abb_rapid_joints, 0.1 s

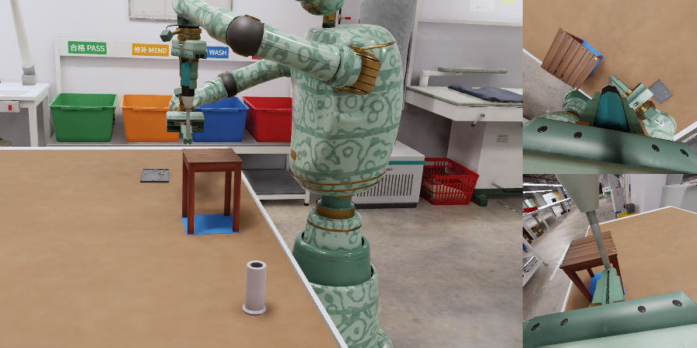R joints 67 38 -77 97 -65 41 -78, 478 13 210, 1 94 -34, 100 0 1, 2. L joints 112 14 -84 84 -120 125 56, 478 25 372, -1 0 -100, 46 -89 0, 34. Torso joints 321. Base. Camera 620 1620 588, -21 -94 -28, -98 21 5
T_ROB_R: MoveAbsJ [67.1,37.6,-77.4,96.7,-64.6,41.2,-78.2], vmax, fine, tool0;
T_ROB_R: g_MoveTo 1.7;
T_ROB_L: MoveAbsJ [112.2,13.5,-84.1,84.2,-120.0,125.1,56.1], vmax, fine, tool0;
T_ROB_L: g_MoveTo 34.0;
Set_torso [321.4];
Set_base [0.0,0.0,0.0];

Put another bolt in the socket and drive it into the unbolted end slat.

T_ROB_R: MoveAbsJ [67.0,37.6,-77.3,96.8,-64.5,41.2,-78.4], vmax, fine, tool0;
T_ROB_R: g_MoveTo 0.4;
T_ROB_L: MoveAbsJ [111.7,13.5,-83.3,84.2,-121.1,126.0,64.3], vmax, fine, tool0;
T_ROB_L: g_MoveTo 0.0;
Set_base [0.0,-0.1,0.0];
